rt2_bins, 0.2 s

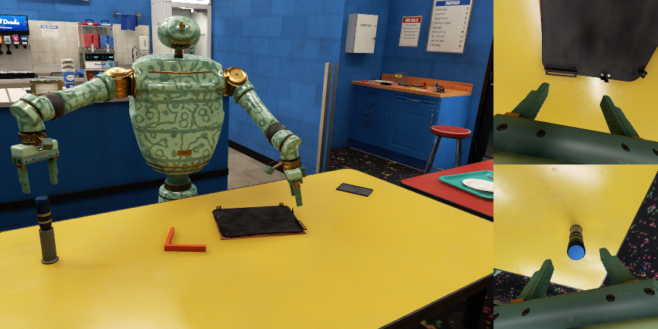R 547 -504 244, 1 1 -100, 65 -76 0, 75. L 552 319 110, 4 22 -97, -96 28 2, 84. Base. Camera 1755 -362 661, -89 35 -30, 36 93 3

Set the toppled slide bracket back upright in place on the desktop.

0 128 128 128 128 128 128 81 146 126 106 131 126 144 61 128 128 128
